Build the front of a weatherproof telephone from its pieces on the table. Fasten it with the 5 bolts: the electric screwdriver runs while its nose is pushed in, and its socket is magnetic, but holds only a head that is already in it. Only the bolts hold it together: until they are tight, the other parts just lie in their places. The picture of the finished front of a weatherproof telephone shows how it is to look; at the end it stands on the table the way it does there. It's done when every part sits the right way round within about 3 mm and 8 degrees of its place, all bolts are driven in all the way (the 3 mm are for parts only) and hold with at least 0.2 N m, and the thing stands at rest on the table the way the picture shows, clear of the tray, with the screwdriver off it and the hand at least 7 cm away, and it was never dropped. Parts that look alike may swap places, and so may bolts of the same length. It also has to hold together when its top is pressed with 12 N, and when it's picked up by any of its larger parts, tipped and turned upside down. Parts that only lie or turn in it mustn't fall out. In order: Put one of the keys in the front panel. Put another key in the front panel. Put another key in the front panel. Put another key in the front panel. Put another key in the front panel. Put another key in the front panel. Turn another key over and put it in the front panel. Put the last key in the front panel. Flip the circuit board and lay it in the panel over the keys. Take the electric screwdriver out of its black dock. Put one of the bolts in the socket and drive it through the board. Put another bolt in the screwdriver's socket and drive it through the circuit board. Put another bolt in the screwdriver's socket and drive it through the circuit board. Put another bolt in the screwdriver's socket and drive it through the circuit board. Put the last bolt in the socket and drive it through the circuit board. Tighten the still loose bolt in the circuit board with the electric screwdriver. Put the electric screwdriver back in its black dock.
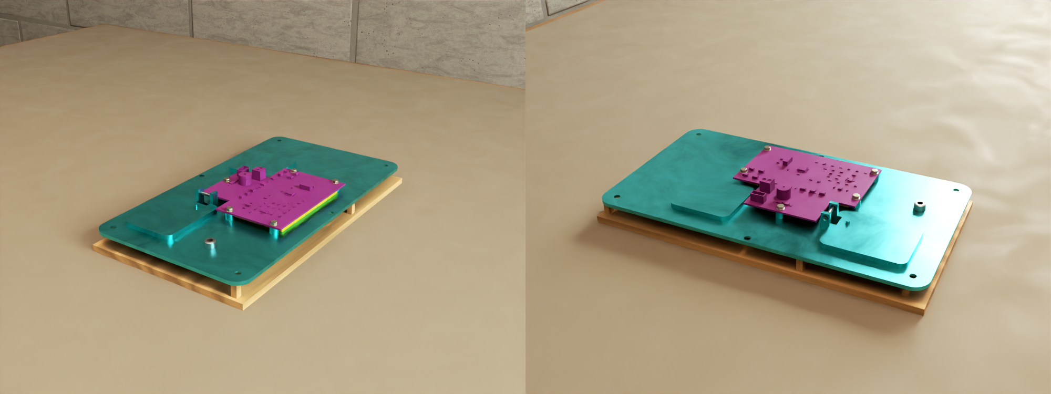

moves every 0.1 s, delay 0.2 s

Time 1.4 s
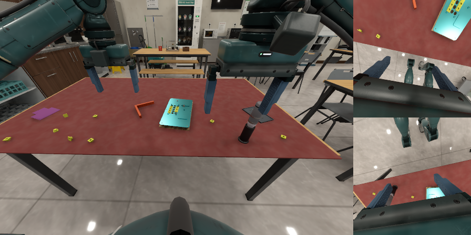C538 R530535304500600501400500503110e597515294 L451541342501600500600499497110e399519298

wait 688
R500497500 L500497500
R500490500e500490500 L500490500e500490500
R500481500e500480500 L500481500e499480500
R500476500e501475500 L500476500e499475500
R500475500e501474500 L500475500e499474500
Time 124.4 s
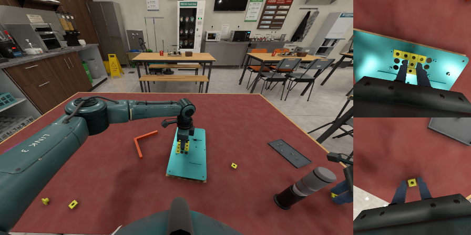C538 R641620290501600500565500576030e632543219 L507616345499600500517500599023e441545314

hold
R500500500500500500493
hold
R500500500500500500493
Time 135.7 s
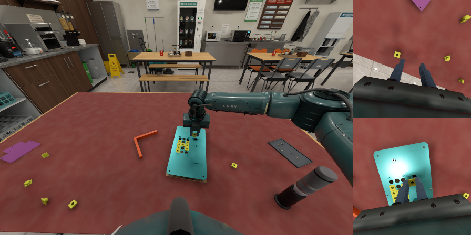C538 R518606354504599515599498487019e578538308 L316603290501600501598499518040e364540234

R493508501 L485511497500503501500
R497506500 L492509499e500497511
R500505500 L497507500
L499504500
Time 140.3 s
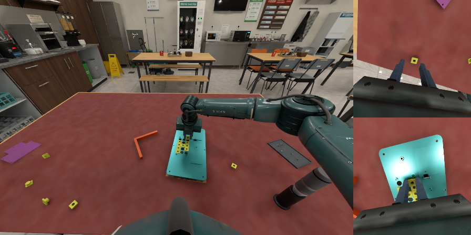C538 R514613355503599515599500483019e575542309 L306611288500600501599500512040e364541241

R500503499499500500500
R500503499497500501500
R500502500495500501500
R500502500493500501500
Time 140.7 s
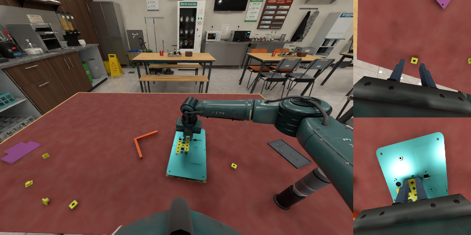C538 R514614355503599513598500483019e574543309 L306611288500600501599500512040e364541241

R500502500492500501500
R500502500492500501500
R500502500495500501500
R501502500
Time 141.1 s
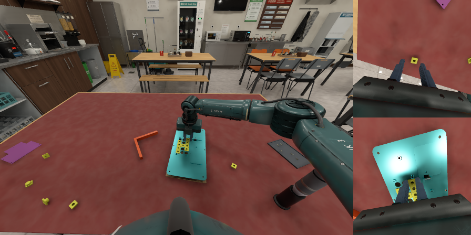C538 R514615355501600504598500483019e572544309 L306611288500600501599500512040e364541241

hold
hold
R500501500
hold
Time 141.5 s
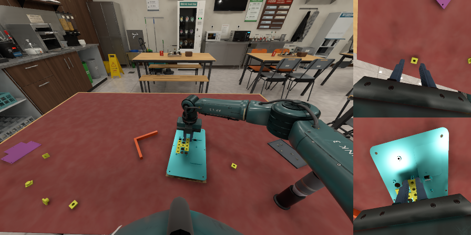C538 R514616355500600499598500483019e571545309 L306611288500600501599500512040e364541241

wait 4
R500500500500500500514
R500500500500500500504
hold
hold
R500499500
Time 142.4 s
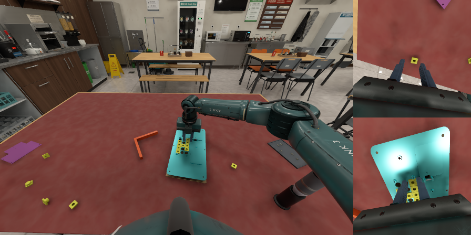C538 R514616355500600499598500483023e571545309 L306611288500600501599500512040e364541241

hold
R500499500
hold
hold
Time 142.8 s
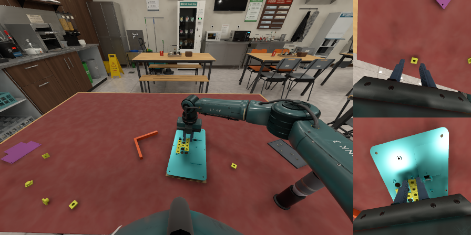C538 R514616355500600499598500483023e571545309 L306611288500600501599500512040e364541241

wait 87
L500500500500500500493
L501502500
L502505499500501500494
L503509498
L504514499
